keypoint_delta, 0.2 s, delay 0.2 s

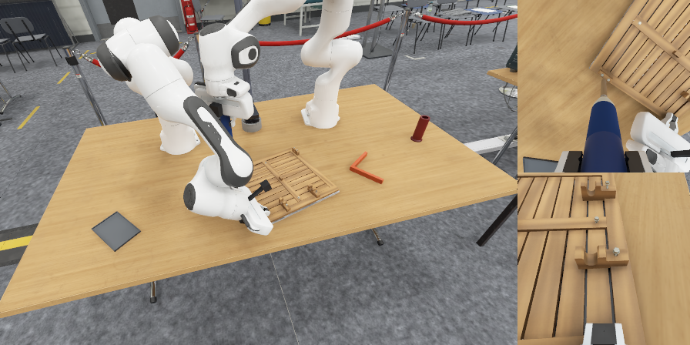R -11 674 579, 71 63 33, 43 -1 -90, 0. L -132 444 778, 0 100 0, 90 0 -45, 33. Camera 1467, -3 65 76, 100 5 0

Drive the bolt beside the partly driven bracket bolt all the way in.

R500508503496500504500500496 L497500503470499516529499486
